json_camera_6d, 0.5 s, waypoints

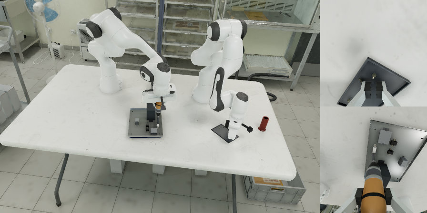R -7 -15 1502, -9 68 73, -98 9 -20, 35. L 446 167 1554, -3 79 61, -35 56 -75, 8. Camera 1075, 4 -80 -60
{"right": {"position": [-0.007, -0.015, 1.502], "rotation": [0.199, 0.731, -0.653, -0.976, 0.088, -0.198], "gripper": 0.035}, "left": {"position": [0.446, 0.167, 1.554], "rotation": [0.935, 0.239, -0.261, -0.352, 0.559, -0.751], "gripper": 0.008}}

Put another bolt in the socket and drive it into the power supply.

{"right": {"position": [-0.007, -0.035, 1.490], "rotation": [0.198, 0.735, -0.649, -0.976, 0.087, -0.199], "gripper": 0.000}, "left": {"position": [0.446, 0.173, 1.559], "rotation": [0.936, 0.237, -0.261, -0.351, 0.558, -0.752], "gripper": 0.009}}
